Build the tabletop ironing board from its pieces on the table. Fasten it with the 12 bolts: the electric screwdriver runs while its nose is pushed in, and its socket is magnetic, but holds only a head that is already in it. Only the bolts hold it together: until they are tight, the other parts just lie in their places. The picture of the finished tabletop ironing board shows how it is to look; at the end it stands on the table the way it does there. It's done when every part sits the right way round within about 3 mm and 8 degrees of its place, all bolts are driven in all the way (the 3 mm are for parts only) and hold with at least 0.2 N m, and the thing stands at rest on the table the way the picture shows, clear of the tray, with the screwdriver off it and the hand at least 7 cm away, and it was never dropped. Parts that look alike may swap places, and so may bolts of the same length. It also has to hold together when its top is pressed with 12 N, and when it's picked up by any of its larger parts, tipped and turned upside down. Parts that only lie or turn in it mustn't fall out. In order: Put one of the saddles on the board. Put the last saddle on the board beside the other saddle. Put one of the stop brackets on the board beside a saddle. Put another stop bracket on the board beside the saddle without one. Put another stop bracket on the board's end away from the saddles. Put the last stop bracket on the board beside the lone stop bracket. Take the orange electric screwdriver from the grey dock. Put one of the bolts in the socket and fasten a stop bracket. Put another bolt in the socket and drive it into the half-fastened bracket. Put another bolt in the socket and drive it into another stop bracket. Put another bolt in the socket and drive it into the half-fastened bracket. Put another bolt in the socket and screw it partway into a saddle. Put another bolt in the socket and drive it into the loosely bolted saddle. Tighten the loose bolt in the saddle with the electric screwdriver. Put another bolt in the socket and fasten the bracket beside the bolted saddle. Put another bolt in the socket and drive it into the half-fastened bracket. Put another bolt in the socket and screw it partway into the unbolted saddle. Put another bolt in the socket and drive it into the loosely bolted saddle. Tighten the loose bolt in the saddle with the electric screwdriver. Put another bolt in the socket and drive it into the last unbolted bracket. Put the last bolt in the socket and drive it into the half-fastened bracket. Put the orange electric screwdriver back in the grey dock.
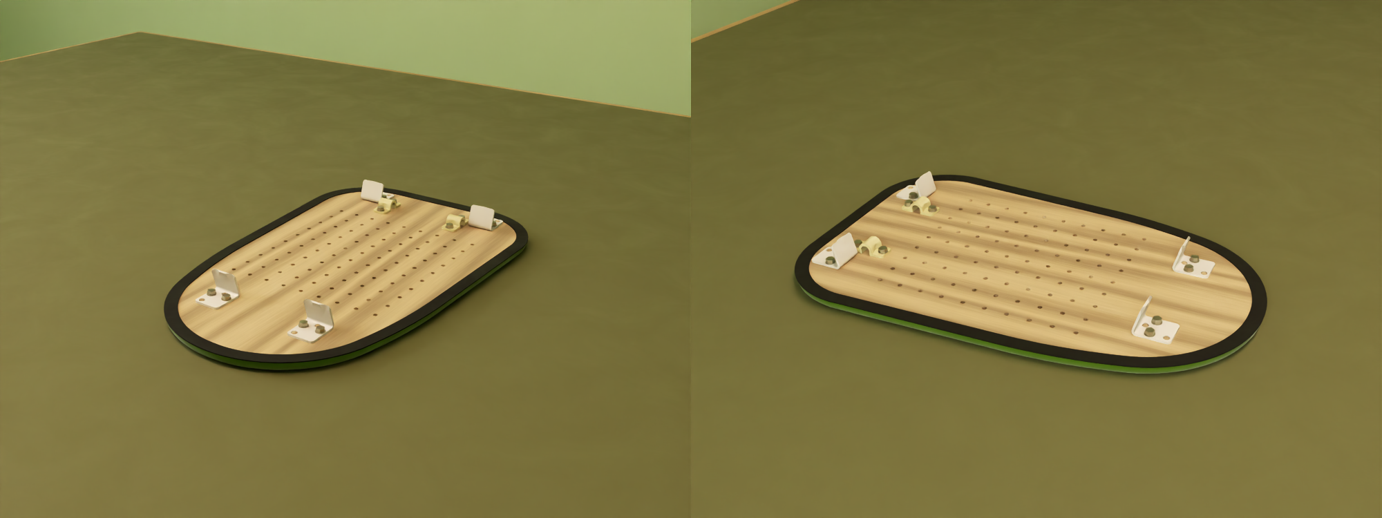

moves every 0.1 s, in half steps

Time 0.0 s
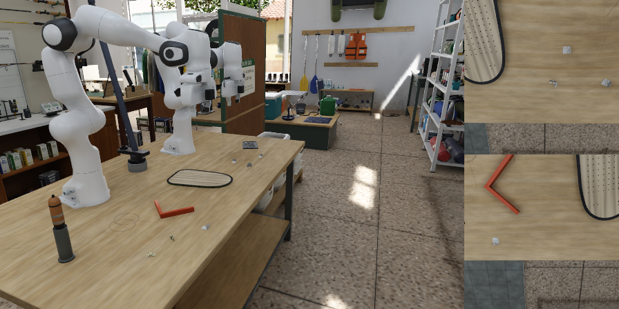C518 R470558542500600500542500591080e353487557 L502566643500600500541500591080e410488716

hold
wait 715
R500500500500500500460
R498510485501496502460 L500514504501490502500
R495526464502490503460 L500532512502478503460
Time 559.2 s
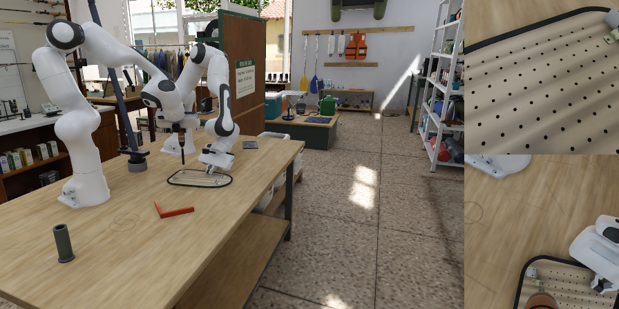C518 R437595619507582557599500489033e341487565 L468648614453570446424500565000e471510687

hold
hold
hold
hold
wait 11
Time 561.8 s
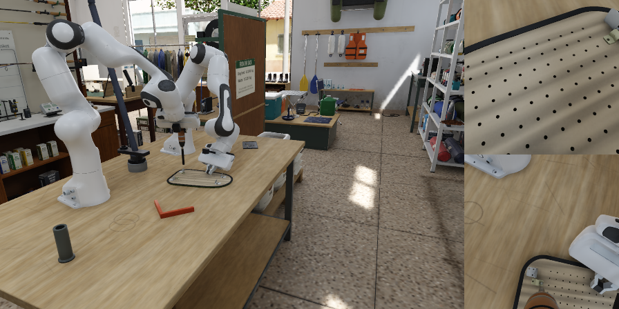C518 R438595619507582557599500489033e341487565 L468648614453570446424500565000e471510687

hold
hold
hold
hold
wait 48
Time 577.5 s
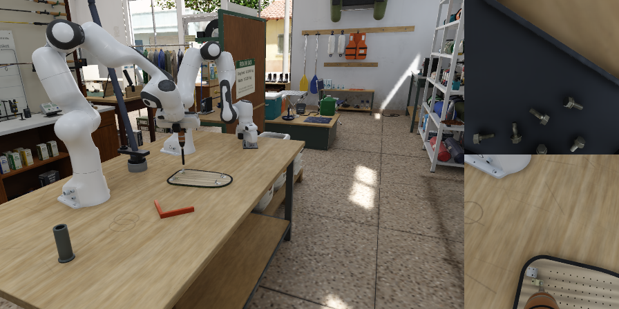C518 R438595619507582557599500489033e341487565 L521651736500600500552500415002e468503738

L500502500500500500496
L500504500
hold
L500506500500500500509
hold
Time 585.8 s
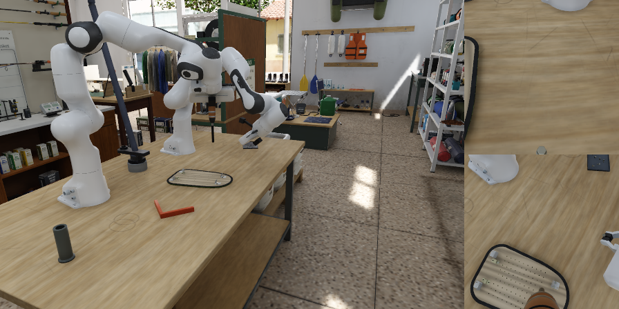C518 R476564608495582557600500509033e365489560 L512616639432564535545499589002e478516689

L460494463505442525500
L458496467503442526500
L459496468501440525500
L457496469498438524500
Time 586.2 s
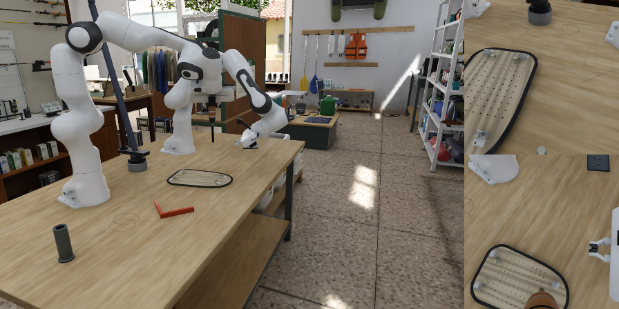C518 R476564608495582558600500509033e365489560 L502615631413549505505499600002e480516693

L460496470495438524500
L461496472494440522500
L461496472492440523500
L461496472490440522500
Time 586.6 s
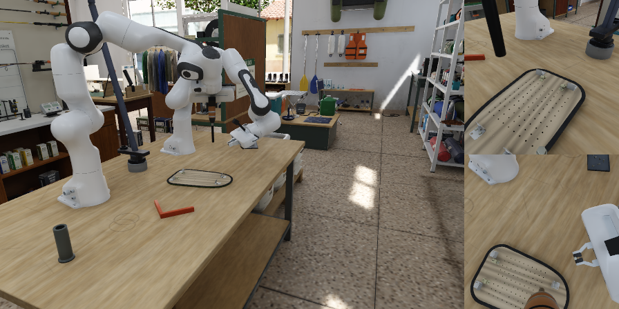C518 R476564608494582558600500509033e365489560 L493614624412533465463499593002e477511698

L459496468486440520500
L453494463485440518500
L454498460487448514500
L456502461493466508500
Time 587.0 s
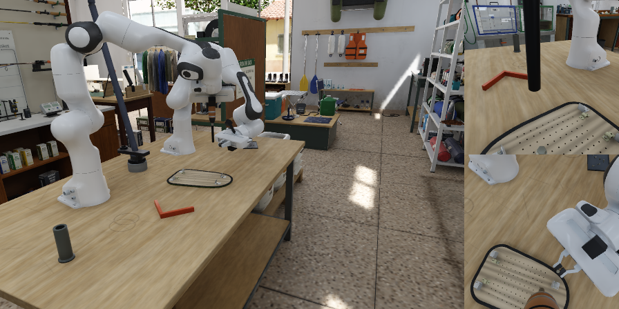C518 R476564608494582558600500509033e365489560 L483613615431516430429500570002e472505701

L465502463498484504500
L473502469
L482502480499498498500
hold
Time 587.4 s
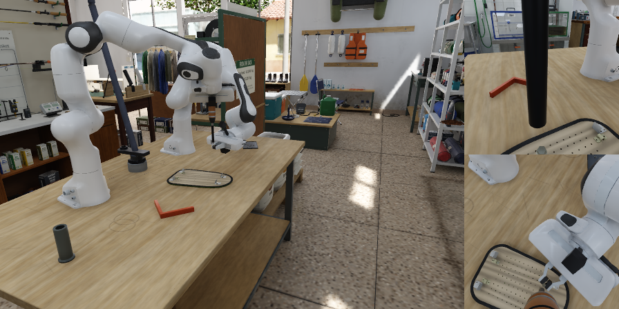C518 R476564608494582557600500509033e365489560 L477613609435514425424500565002e470505699

hold
L501500502500498500500
hold
L500500500
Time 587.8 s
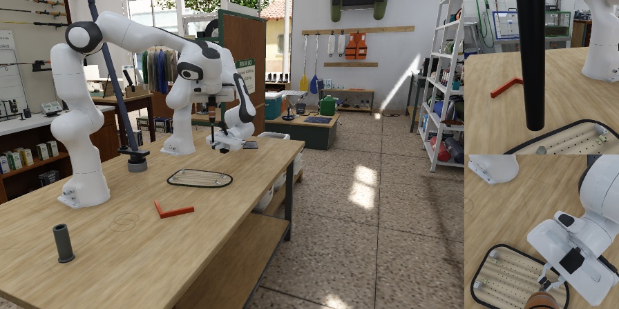C518 R476564608495582558600500509033e365489560 L477613609436514424423500564002e470505699

hold
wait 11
R501502502
R501508506
R501512509
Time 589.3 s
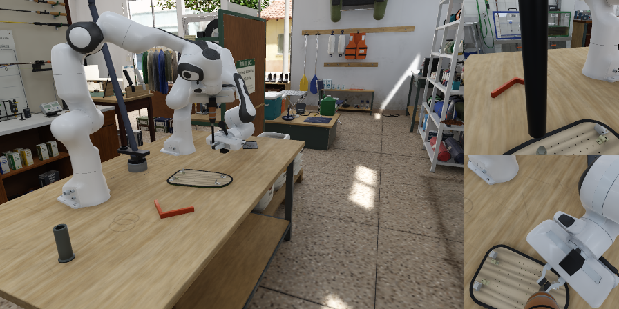C518 R476565609494582557600500509033e366489560 L477613609436514424423500564002e470505699

R502512508
R502510503
R501508502
R500506500 L500498500
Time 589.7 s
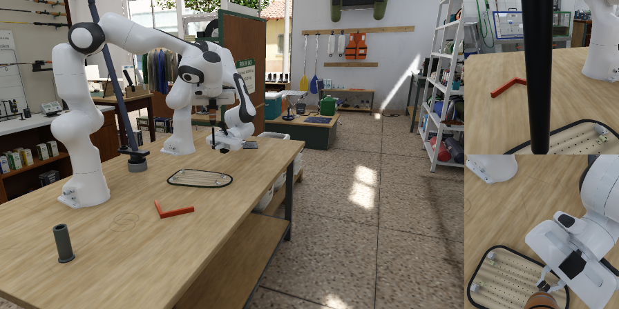C518 R477567610494582558600500509033e367489560 L477613609436514424423500564002e470505699

R500506500
R500504500
R500506500
hold
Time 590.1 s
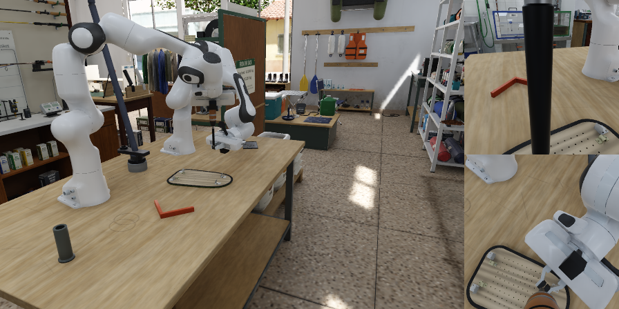C518 R477568610494582558600500509033e367489560 L477613609437514424423500564003e470505699

R499504498
R499506498
R499510498
R499512498
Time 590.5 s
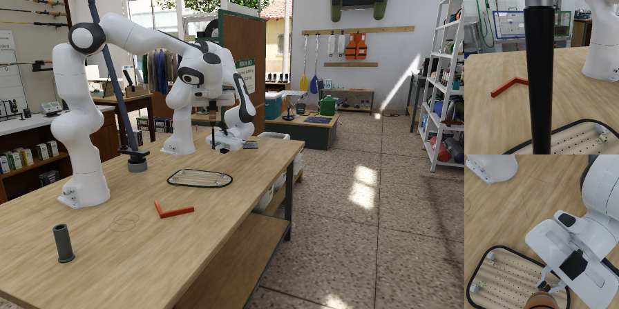C518 R476568610494581558600500509033e367489560 L477613609437514424423500564003e470505699

R499512498
L500496500496498505500
R498508501 L500496500488500511500
L499498498485500513500
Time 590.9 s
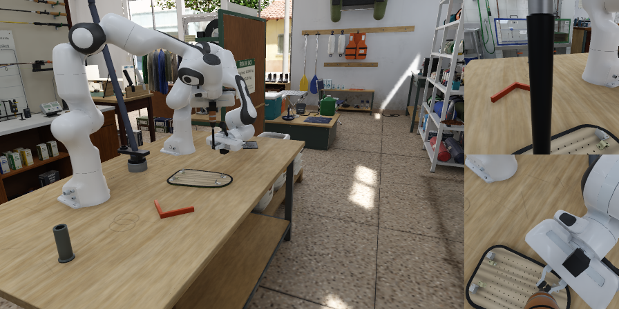C518 R476569610495581558600500509033e367489560 L477613609436508424423499564003e472506699

R500506500 L499498498485500511500
R500500500 L500496500491498508500
R500496500
R498496501
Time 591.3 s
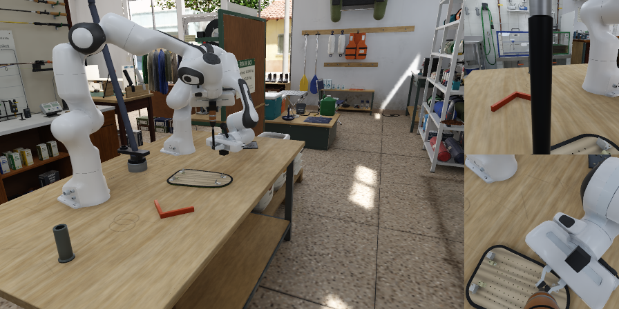C518 R476569610495581558600500509033e367489560 L476613608436501423423499564003e476509699

hold
hold
hold
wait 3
L500500500500500500516
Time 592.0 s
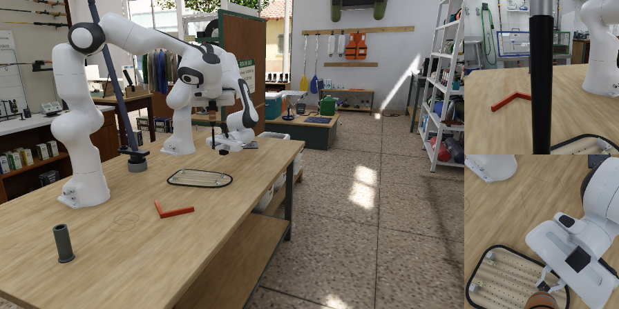C518 R476568610495582557600500509033e367489560 L476613609436501423423499564002e476509699

hold
R500500500
hold
R502496499
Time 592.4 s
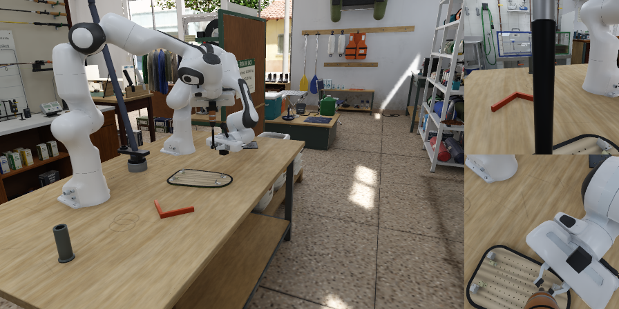C518 R476569610494582557600500509033e367489560 L477613608436501423423499564018e476509699

R502490499
R500480500
R500476500
R501478497
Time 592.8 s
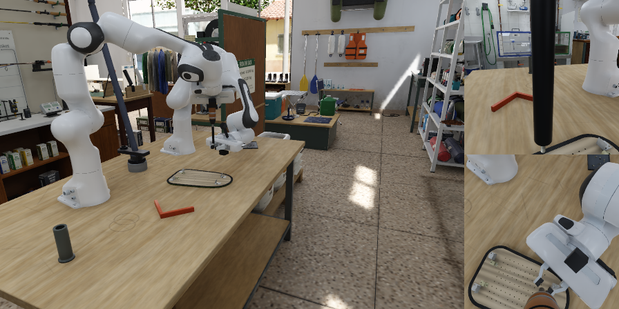C518 R476565610495582557600500509033e366489560 L477613609436501423423499564018e476509699

R501488497
R500494500
hold
R500498500
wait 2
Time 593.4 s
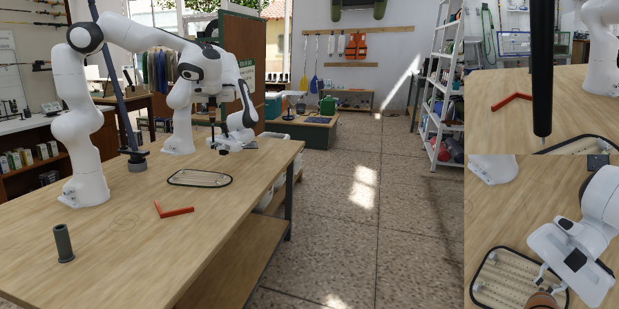C518 R476564610494582557600500509033e366489560 L476613609436501423423499564018e476509699

hold
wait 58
R498490501
R495472503
R479460508500502500500 L502506503
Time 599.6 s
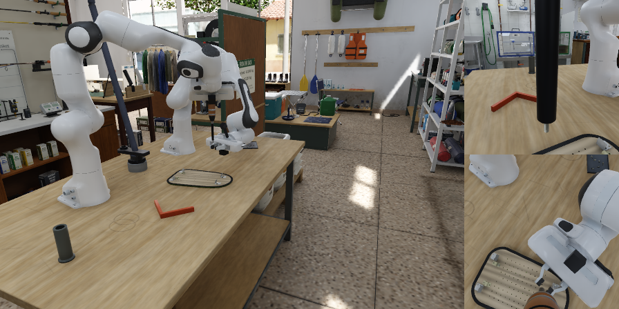C518 R475560610495582558600500509033e365489561 L476613609436501423423499564018e476509699

R443474517500508500500 L510522513502500499500
R412494528500512500500 L510538522509500492497
R398506531499514498500 L495554519526502478509
R398510527497512499500 L478560510540502465500
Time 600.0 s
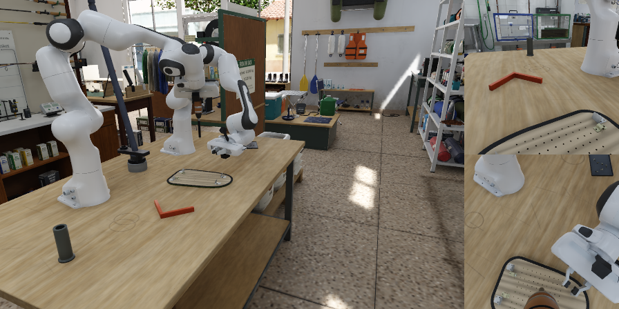C518 R457560616501582558600499500033e346487563 L477622612436516425423499564015e476510699

R395516522498512501500 L468562505548502459497
R399526517498512501500 L468562505551500457500
R410544513498510501500 L465564504549502458500
R432564507498508501500 L472562504545502462497
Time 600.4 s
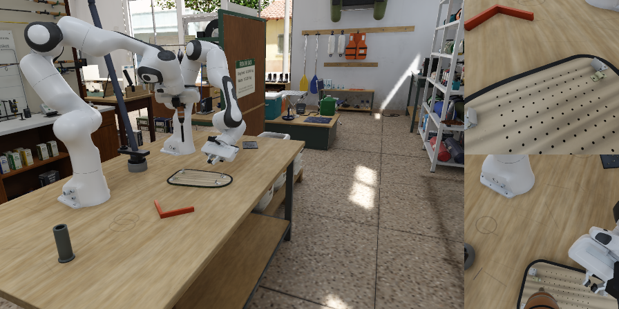C518 R439565619505582557600499492033e324491565 L471634613445553436424499565012e465504692

R459580505 L479558503532500472500
R478584506501502502500 L488548503518500483497
R490586503 L494538501
R498582501 L497526499502500496497
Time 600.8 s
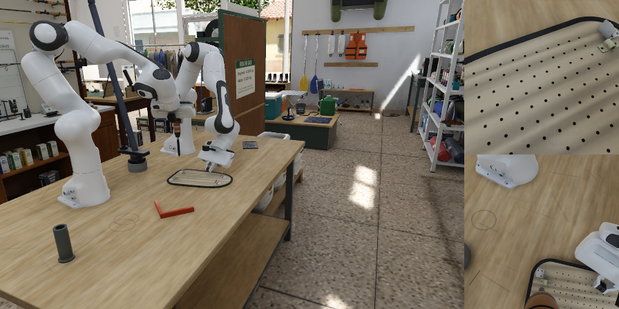C518 R433586620506582557599500489033e327490565 L468645614453569445424500565000e464507686

R500578500498500501500 L500518500
R499566498 L499512498
R499548498
R502530499 L499504498
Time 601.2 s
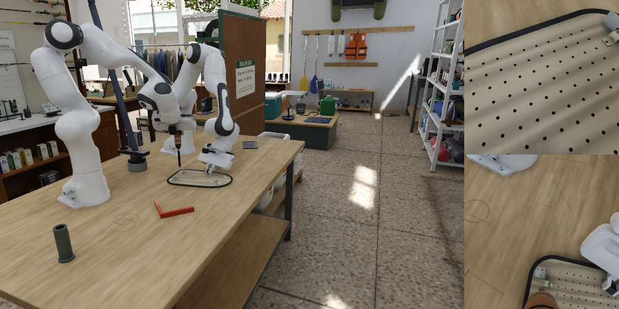C518 R433598620506582557599500489033e339488565 L468647614453570446424500565000e466509684

R500514500 L500502500
L500504500
R500498500
L500504500
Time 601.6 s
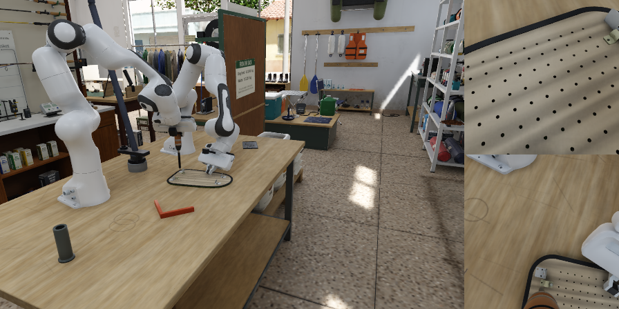C518 R433600620506582557599500489033e341488566 L468648614454570446424500565000e467509684

L500504500
hold
L498506501
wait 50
R500500504
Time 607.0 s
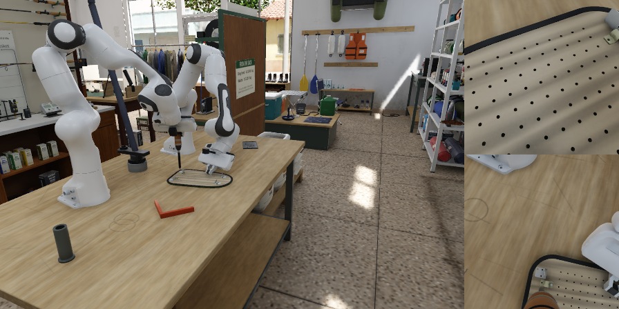C518 R433600620506582557599500489033e341488566 L468648614454570445424500565000e467509684

R502504511
R502508515 L498508501
R502510511
R502512503 L498510501
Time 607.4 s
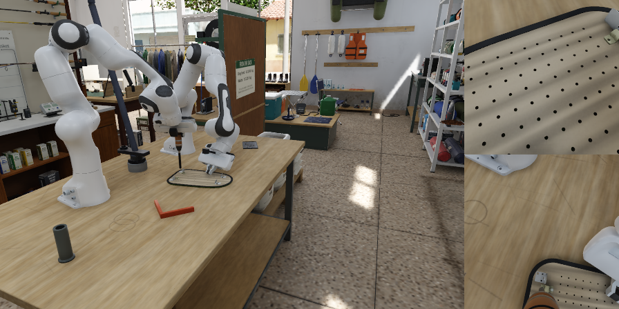C518 R433601623506582556599500489033e344487566 L468648614454570445424500565000e467509684

R500514500
R500514500
R500512500
R502506499
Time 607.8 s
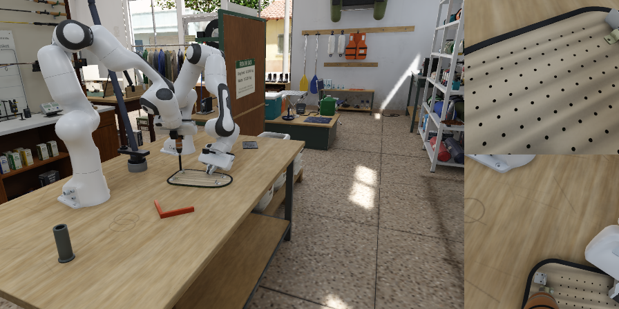C518 R433604623506582557599500489033e348487566 L468648614454570445424500565000e467509684

hold
hold
hold
hold
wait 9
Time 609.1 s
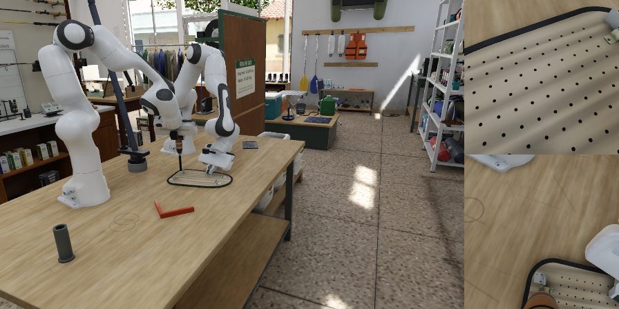C518 R433605623506582557599500489033e348487566 L468648614454570445424500565000e467509684

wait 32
R500500500
hold
R500502500
R500502500
R500504500
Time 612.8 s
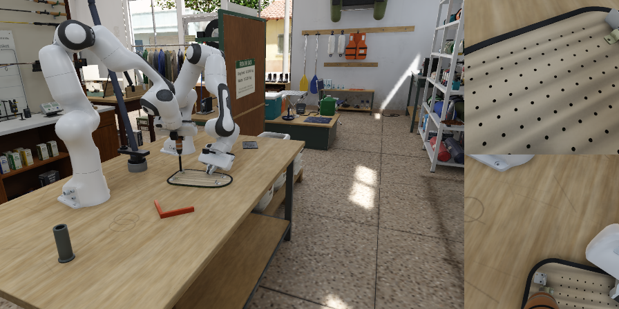C518 R433605623506582557599500489033e349487567 L468648614454570445424500565000e467509684

R500502500
R500502500
hold
hold
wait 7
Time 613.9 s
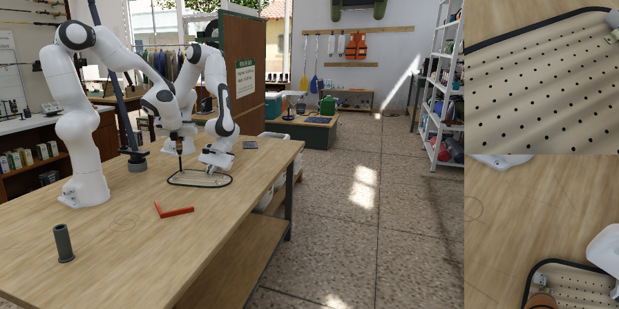C518 R433606623506582557599500489033e350487567 L468648614454570445424500565000e467509684

hold
hold
hold
hold
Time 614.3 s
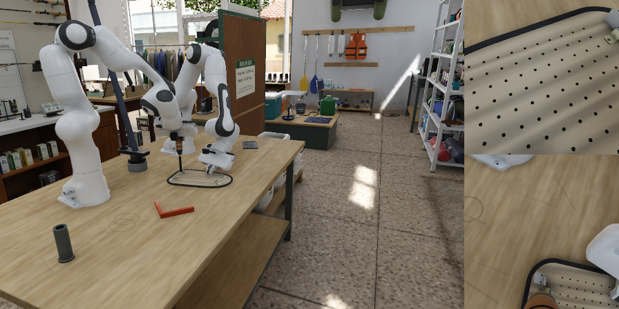C518 R433606623506582557599500489033e350487567 L468648614454570445424500565000e467509684

hold
hold
hold
hold
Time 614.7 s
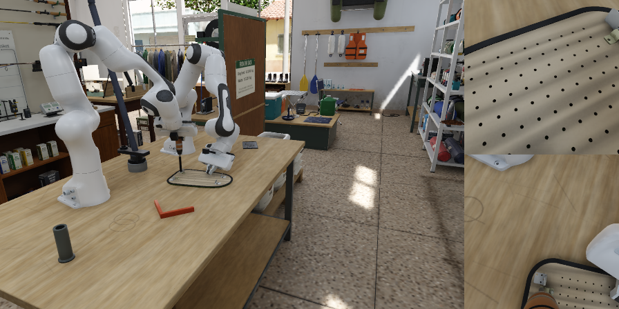C518 R433606623506582557599500489033e350487567 L468648614454570445424500565000e467509684

hold
hold
hold
hold
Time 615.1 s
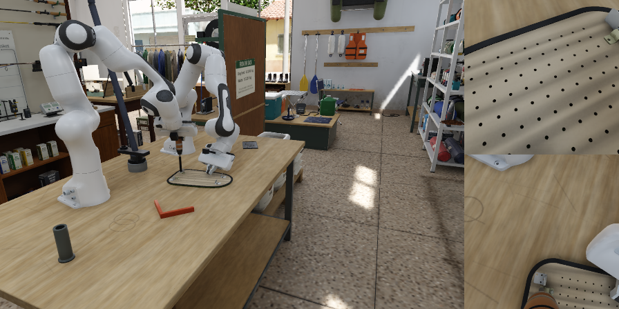C518 R433606623506582557599500489033e350487567 L468648614454570445424500565000e467509684

hold
hold
hold
hold
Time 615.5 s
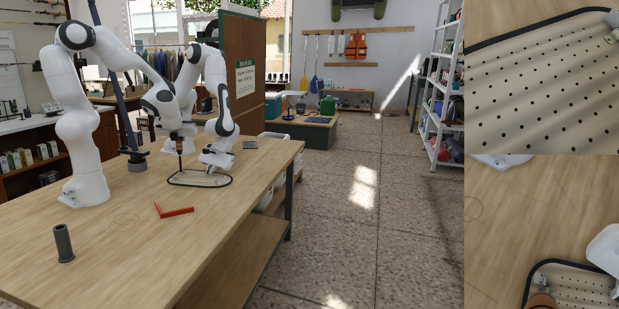C518 R433606623506582557599500489033e350487567 L468648614454570445424500565000e467509684

hold
hold
hold
hold
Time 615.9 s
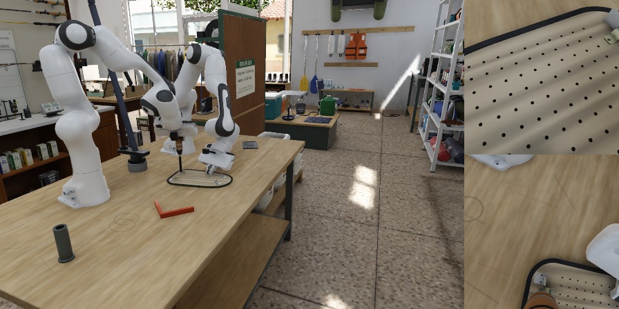C518 R433606623506582557599500489033e350487567 L468648614454570445424500565000e467509684

hold
hold
hold
hold
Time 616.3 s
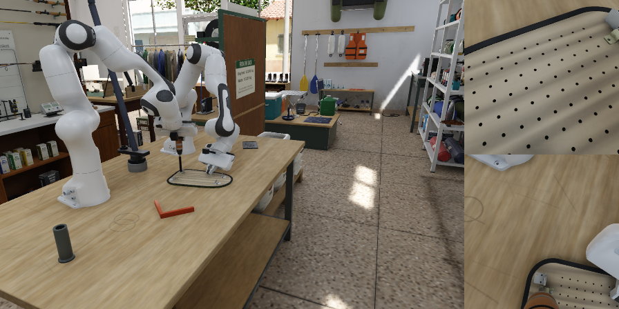C518 R433606623506582557599500489033e350487567 L468648614454570445424500565000e467509684

hold
hold
hold
hold
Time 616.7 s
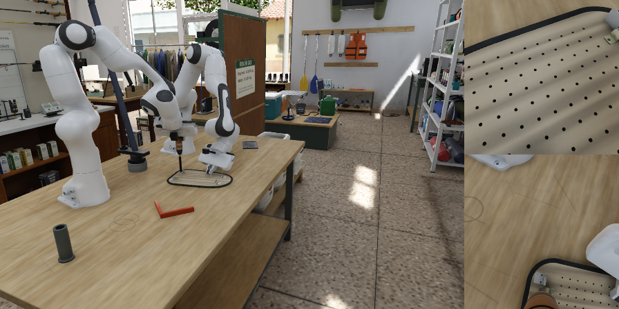C518 R433606623506582557599500489033e350487567 L468648614454570445424500565000e467509684

hold
hold
hold
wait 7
R500500500
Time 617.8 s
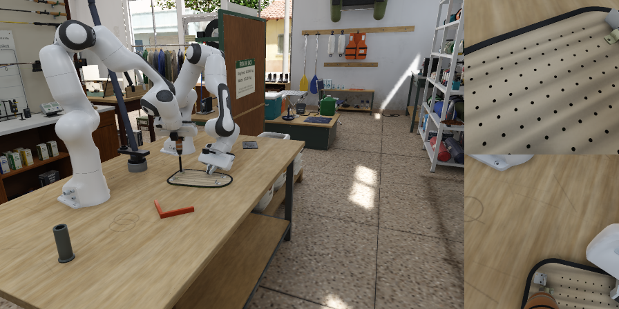C518 R433606623506582557599500489033e350487567 L468648614454570445424500565000e467509684

R500502500
hold
hold
hold
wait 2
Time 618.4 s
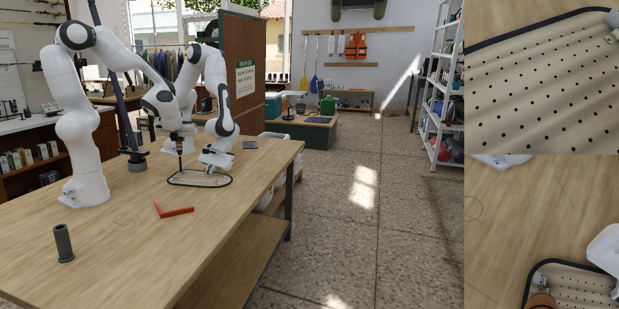C518 R433606623506582557599500489033e350487567 L468648614454570445424500565000e467509684

hold
hold
hold
hold
hold
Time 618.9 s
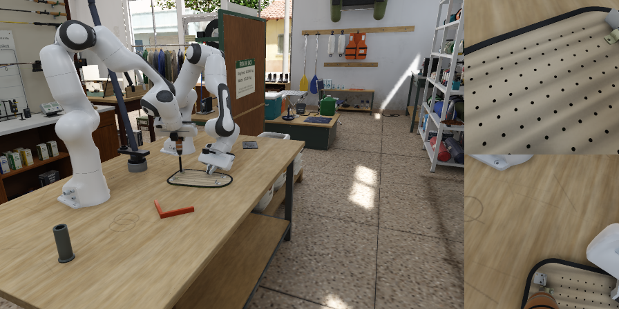C518 R433606623506582557599500489033e350487567 L468648614454570445424500565000e467509684

hold
hold
hold
hold
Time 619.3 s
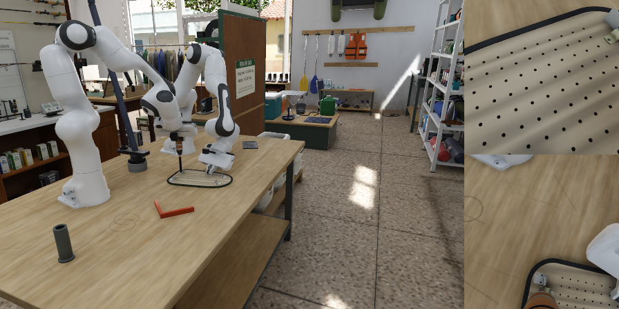C518 R433606623506582557599500489033e350487567 L468648614454570445424500565000e467509684

hold
hold
hold
hold
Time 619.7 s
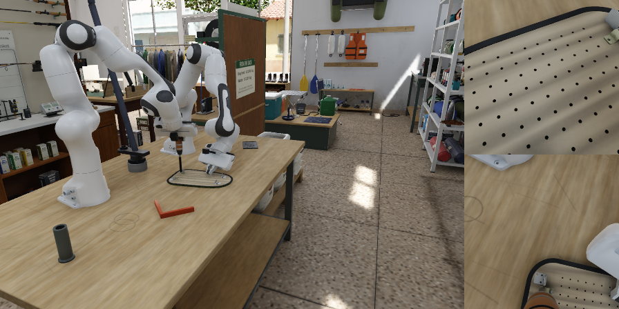C518 R433606623506582557599500489033e350487567 L468648614454570445424500565000e467509684

hold
hold
hold
hold
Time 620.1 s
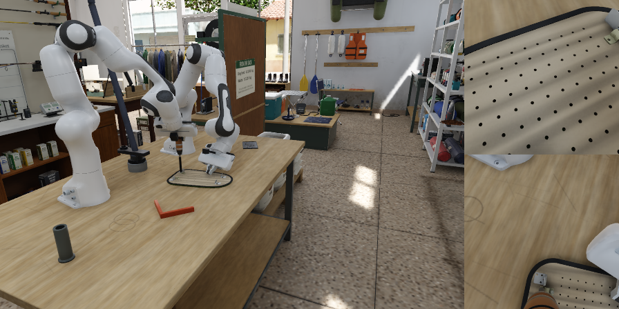C518 R433606623506582557599500489033e350487567 L468648614454570445424500565000e467509684

hold
hold
hold
hold
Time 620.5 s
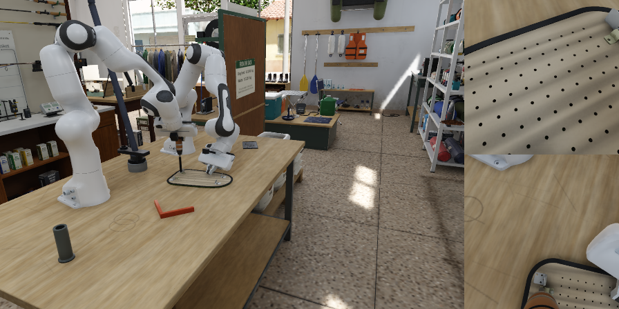C518 R433606623506582557599500489033e350487567 L468648614454570445424500565000e467509684

hold
hold
hold
hold
